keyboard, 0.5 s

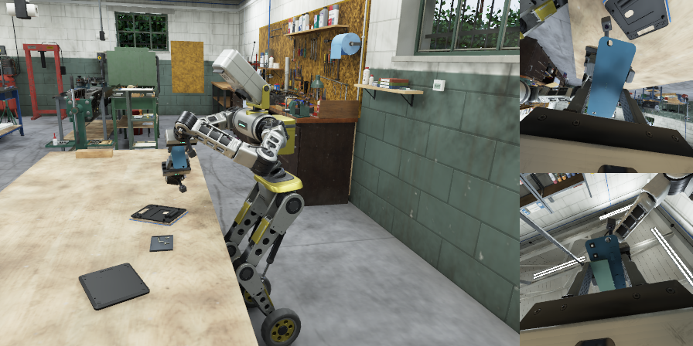R -304 370 1465, 27 -60 -75, 93 -3 36, 52. L -306 333 1471, -31 60 74, -92 0 -38, 52. Base. Camera 1395, 1 28 96, 100 -2 0

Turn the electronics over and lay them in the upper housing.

R> z15 L> x8
